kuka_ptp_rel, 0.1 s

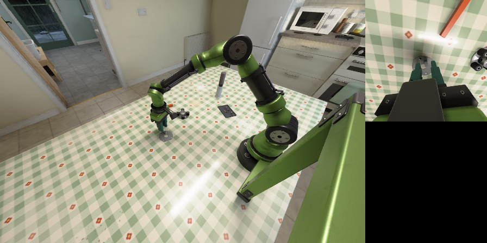R joints -11 42 25 88 -38 64 5, 424 227 53, 0 0 -100, 34 -94 0, 26. Camera 38 445 547, 50 -47 -73, -69 -73 0

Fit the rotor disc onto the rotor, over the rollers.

PTP_REL {A1 -0.15, A2 0.58, A3 -0.22, A4 0.34, A5 0.03, A6 -1.08, A7 0.61}
